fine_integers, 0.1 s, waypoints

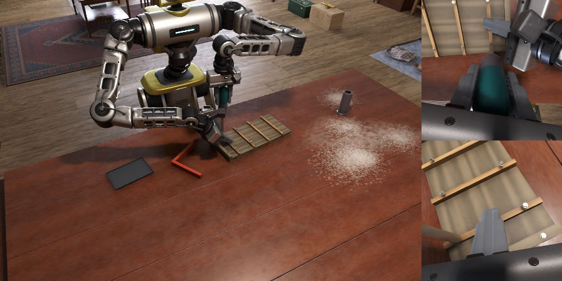R 382 55 42, 10 71 -70, 99 -14 0, 0. L 336 48 200, 0 0 -100, -18 -98 0, 34. Base. Camera 1241 -427 880, -69 32 -65, 43 90 -1
38182,5467,4187,-18868,-16391,-7987,0,33589,4813,20009,-31251,2901,-69,3431,0,0,0

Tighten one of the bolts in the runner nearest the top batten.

38129,5323,3624,-18930,-16398,-7870,0,33564,4827,19562,-31301,2837,56,43,8,2,5
